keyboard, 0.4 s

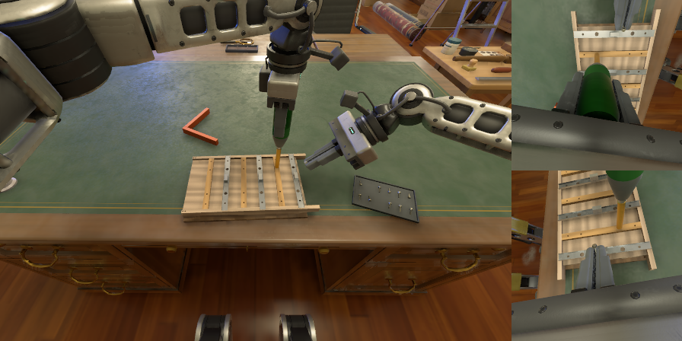R 127 358 324, -73 68 -5, -10 -3 99, 2. L 53 280 363, 0 100 0, -21 0 -98, 38. Base. Head 0 50. Camera 455, 0 77 64, 100 0 0

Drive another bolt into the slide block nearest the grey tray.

R> a19 f18 w3 k1 e2 j2 x2 L> a1 x38
